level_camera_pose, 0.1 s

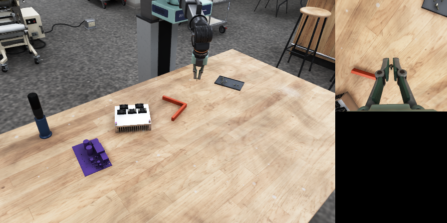R 172 605 1085, 3 98 19, 99 0 -14, 8. Base. Camera 723, 3 61 79, 100 -4 0
R543651521503598519599500486008 B500500500

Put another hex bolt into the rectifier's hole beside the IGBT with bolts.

R535652516512597523588501453000
